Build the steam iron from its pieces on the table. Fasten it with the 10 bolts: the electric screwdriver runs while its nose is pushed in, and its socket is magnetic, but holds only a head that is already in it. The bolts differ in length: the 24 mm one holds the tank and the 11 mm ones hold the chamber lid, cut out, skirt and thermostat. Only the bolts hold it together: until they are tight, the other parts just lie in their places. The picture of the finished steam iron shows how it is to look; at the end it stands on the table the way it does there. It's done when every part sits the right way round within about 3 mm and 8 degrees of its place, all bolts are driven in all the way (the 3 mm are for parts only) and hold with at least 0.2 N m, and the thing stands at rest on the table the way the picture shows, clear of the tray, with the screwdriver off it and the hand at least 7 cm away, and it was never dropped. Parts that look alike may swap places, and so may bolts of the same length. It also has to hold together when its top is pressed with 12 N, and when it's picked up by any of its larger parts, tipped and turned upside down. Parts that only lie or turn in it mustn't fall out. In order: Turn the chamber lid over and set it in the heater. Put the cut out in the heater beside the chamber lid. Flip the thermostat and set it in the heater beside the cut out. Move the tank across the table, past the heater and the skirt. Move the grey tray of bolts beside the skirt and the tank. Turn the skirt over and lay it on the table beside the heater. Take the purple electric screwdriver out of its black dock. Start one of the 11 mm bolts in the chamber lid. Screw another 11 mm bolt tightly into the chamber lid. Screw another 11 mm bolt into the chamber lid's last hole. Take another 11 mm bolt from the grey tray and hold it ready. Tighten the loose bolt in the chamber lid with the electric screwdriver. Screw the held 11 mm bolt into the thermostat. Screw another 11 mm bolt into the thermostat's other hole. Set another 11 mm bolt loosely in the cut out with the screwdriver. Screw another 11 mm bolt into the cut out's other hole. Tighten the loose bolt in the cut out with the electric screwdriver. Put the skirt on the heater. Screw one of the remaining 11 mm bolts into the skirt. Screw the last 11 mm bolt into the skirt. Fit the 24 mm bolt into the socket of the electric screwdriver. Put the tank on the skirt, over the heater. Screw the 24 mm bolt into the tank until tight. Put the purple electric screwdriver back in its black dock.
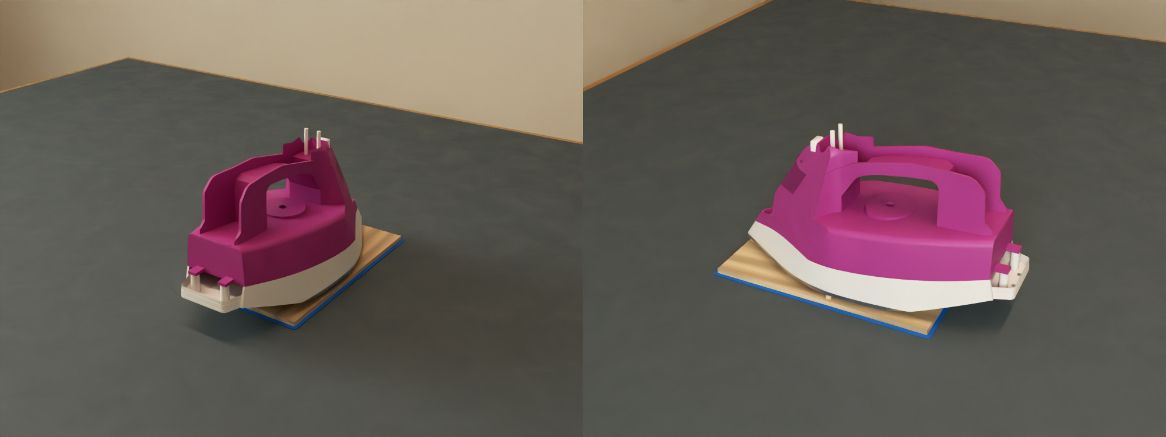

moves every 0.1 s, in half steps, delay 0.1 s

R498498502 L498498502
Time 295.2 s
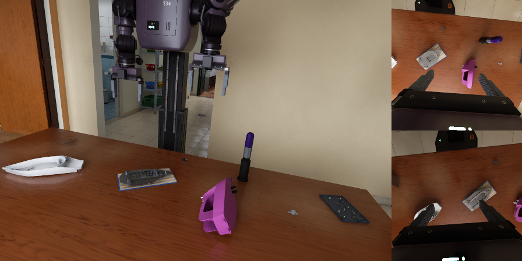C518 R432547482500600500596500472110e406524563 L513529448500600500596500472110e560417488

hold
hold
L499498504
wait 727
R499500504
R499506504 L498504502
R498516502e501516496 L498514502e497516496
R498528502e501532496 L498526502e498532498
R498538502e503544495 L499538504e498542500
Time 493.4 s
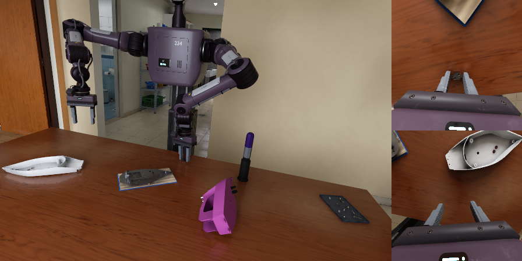C518 R381581489500600500400500491065e349481548 L497620493507600496418507556031e546509462

hold
hold
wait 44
R511498494495496493494 L502492502
R529500480487488480500 L502478502
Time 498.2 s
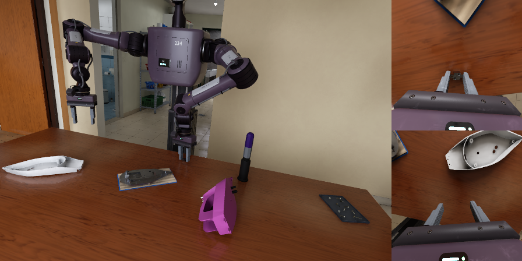C518 R381581489500600500400500491065e349481548 L497620493507600497418507556031e546509462

R550500467477478463482 L502470502
R568498454469468450500 L502472502
R578496449467464440500 L500470502
R581494446468462434500 L498460500500502502500
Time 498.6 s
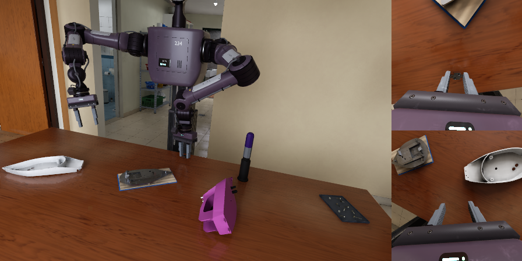C518 R390581482526596487406522474048e348485555 L497614493506600496418507557031e547507462

R581490448472462429482 L491456491497512510500
R582488452475462427500 L475462481495530523500
R582486454481462426500 L462468475495542533500
R583484456487462425500 L456470472495546537500
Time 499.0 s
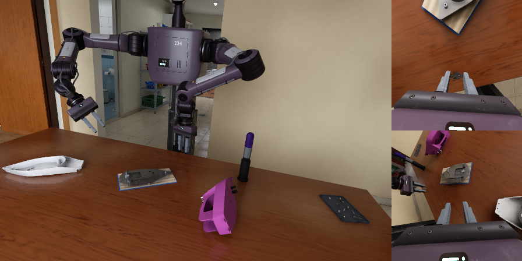C518 R408580470574566485439555443029e349492548 L494606491498600495424502565031e553501462

R581482458494464426500 L453472470492548540500e589490542
R580484464498464430500 L454472472488548540500e586506550
R579486477500470443500 L454470472486546540500
R580490493499482466500 L456468472481544539500
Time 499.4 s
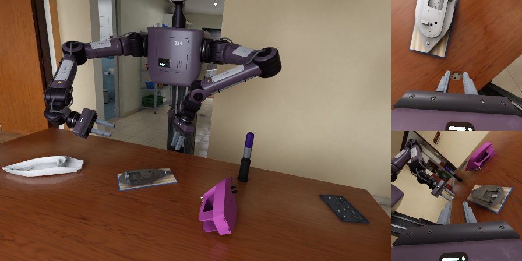C518 R425576460598517507493571430029e360509526 L484600484468595495453489588031e571498471

R569494504500494484500 L456468474477542540500
R550496509 L454470476475542540500e537516535
R527498506 L456470472471540538500
R512498502 L457470470469536539500
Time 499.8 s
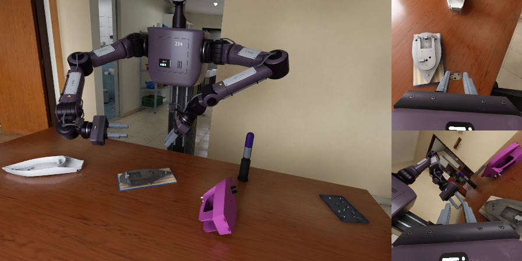C518 R439575460599500516511571430029e368518520 L474593478441580496487496599031e581500479

R504500501500500500500 L457470470467534539500
L458468472463530540500
L458466474461528540500
L458466476461526540500
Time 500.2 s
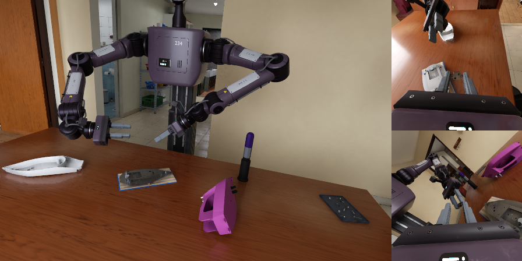C518 R441575460599500516511571430029e368518520 L464586471419559496511521597031e583502481

L458466476459522540500
L460466475457520538500
L464468477461516536500
L473474482468512529500
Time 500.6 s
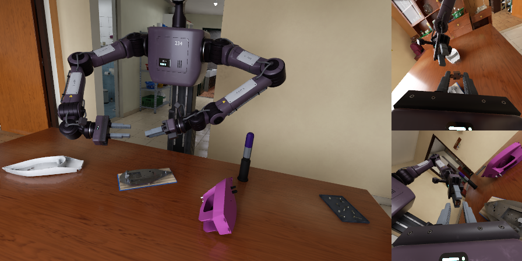C518 R441575460599501516511571430029e368518520 L455579465405531498516554583031e579508479

L482482488479508519500
L491490495489504510500
hold
hold
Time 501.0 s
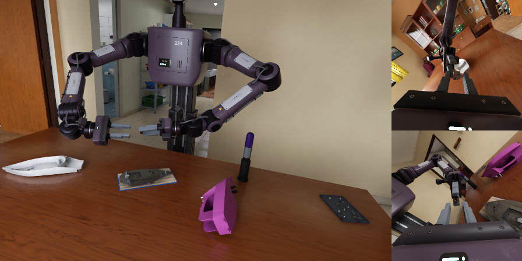C518 R441575460599500516511571430029e368518520 L451575462401516501512569571031e575512477

hold
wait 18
R503498504
R515498506
R525498508500502500500
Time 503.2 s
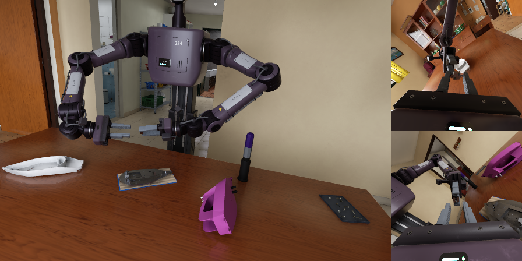C518 R441575460599501515511571430029e368518520 L451575462401516501512569571031e575512477

R528498510
R525498508
R523498507
R523498505
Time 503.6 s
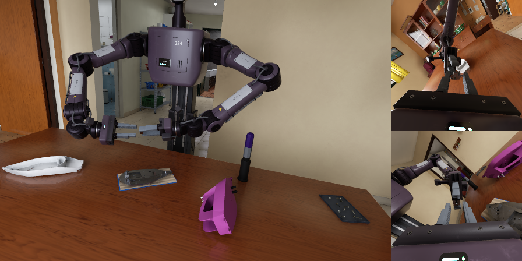C518 R447575462599500515510571430029e368519521 L451575462401516501512569571031e575512477

R521498505
R517498506
hold
hold
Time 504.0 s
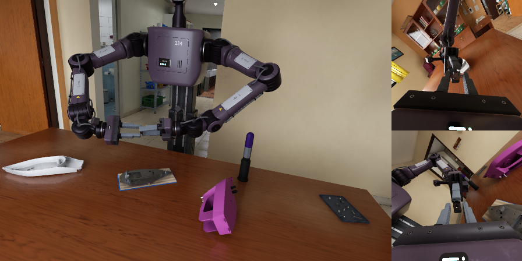C518 R451575462599500515510571430029e368520521 L451575462401516501512569571031e575512477

R498498502500500500471
hold
hold
R500500502
hold
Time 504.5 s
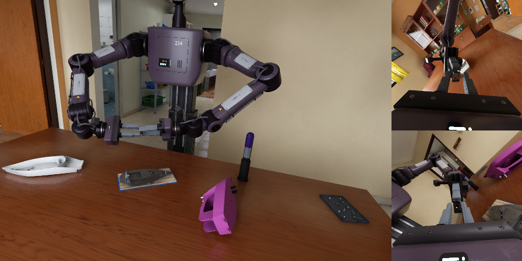C518 R451575462599500515510571430018e368520521 L451575462401516501512569571031e575512477

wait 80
L500498502500500500515
L500498502500500500512
hold
hold
hold
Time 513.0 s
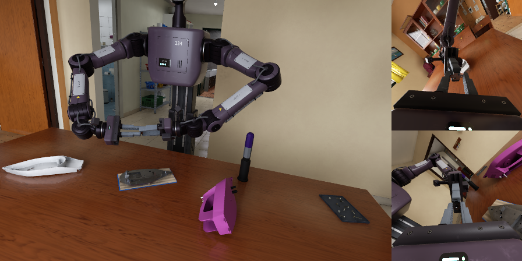C518 R451575462599500515510571430017e368520521 L451575462401516501512569571035e575512477

hold
L507498503
L517498504
L527496502e513488504
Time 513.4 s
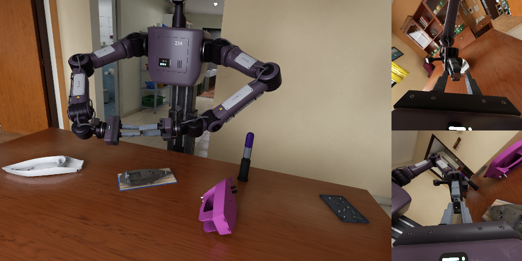C518 R451575462599500515510571430017e368520521 L452575462401516501512569571043e575511477

L533494501
L529492502
L523494503
R502506500497494508500 L526498500505498493500
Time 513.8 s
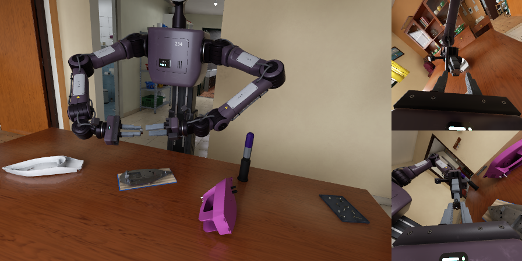C518 R451575462599500515510571430017e368520521 L458574462401516501512569571043e579509479

R503520495492482527500 L538502495515494480500
R507534489484468547500 L557508488525490464500
R506544485478458562500 L578512483533486451500
R501550480471454569500 L594514480540480440500
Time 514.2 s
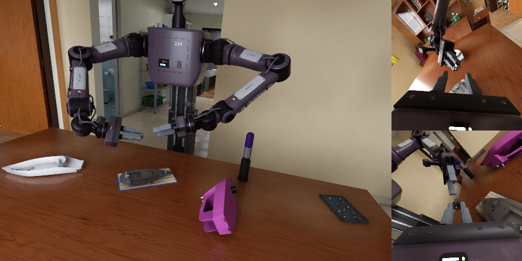C518 R452581460592526530506567426017e373512511 L468575460407535499520555581043e586502484

R497550476463452570500 L604514481541474436500
R492550475457452567500 L608512481539470434500e515462518
R492546469450452562500e615438457 L608510479535464430500
R491546465445452556500e597462474 L608510479529460431500
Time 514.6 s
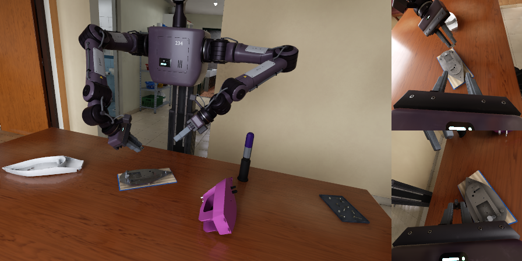C518 R451592454552575541506545411017e396491494 L491578455434575499518518597043e594492493

R491546465443452553500e575480485 L610510478524456430500e475474465
R495544464442454545500e553494492 L608506478519456433500
R499546468443458536500e533512493 L598500478512460440500
R501544478457468524500e518530495 L577500485507466452500e463478455
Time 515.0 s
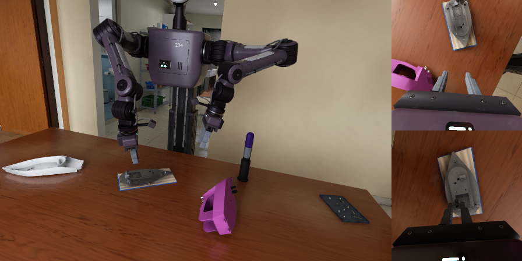C518 R450602445509599513528510405017e412485490 L515580450478597499489499599043e590487489

R501542494479484511500e508544497 L551500491503476465500
R503534504 L530504498503486479500
L512500498501494490500
hold
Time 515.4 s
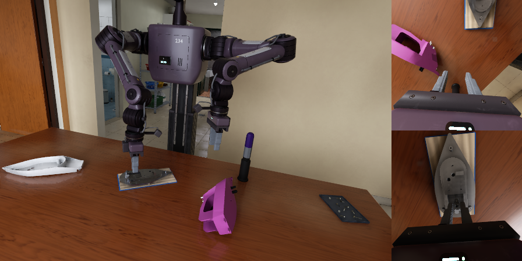C518 R450610442500600500538500408017e414491489 L525581448499600500473500596043e585484482

R501498506
hold
hold
hold
hold
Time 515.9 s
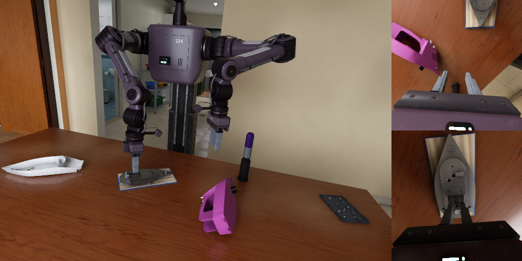C518 R450610443500600500538500408017e414491490 L526581448500600500473500596043e585484482

L498498502
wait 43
R498506502
R497518505498502502500e502530502
R497520507
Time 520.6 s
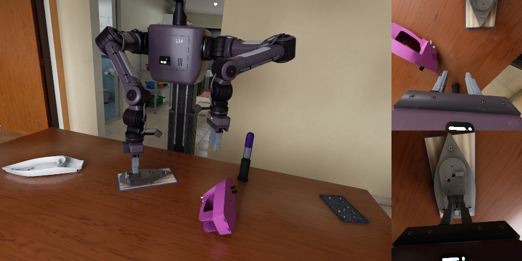C518 R450611442500600500538500407017e414491490 L526581448500600500473500596043e585484482

R497514505e500526502
R498508500
R498508502e500522502
hold
